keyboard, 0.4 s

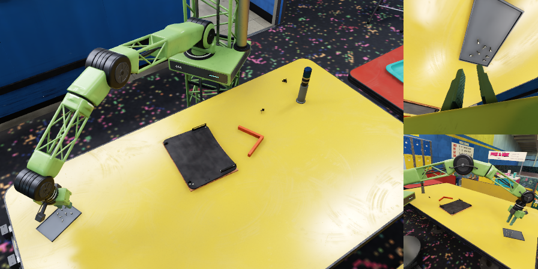R -549 1139 696, 4 97 25, -100 4 3, 26. Base. Camera 1971, -2 73 68, 100 3 0

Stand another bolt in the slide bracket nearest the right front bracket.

> f7 w2 i8 q13 j6
